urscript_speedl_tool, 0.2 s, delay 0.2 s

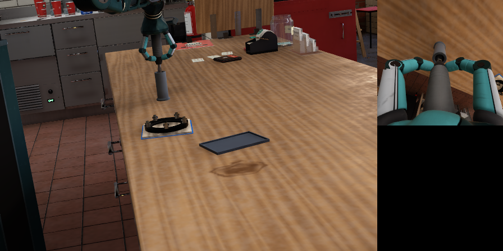R -135 296 1948, 1 100 0, 19 0 -98, 25, tips 0 -23 136, 17 10 136, -17 10 136. Base. Camera 1194, -3 27 96, 99 11 0

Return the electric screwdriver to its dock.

speedl(in_tool([-0.002, 0.003, 0.044, 0.00, 0.00, 0.00]), a=5)
rq_move(238)
set_thumb([0.000, 0.000, 0.000])
set_index([0.000, 0.000, 0.000])
set_middle([0.000, 0.000, 0.000])
set_base([0.000, 0.000, 0.00])
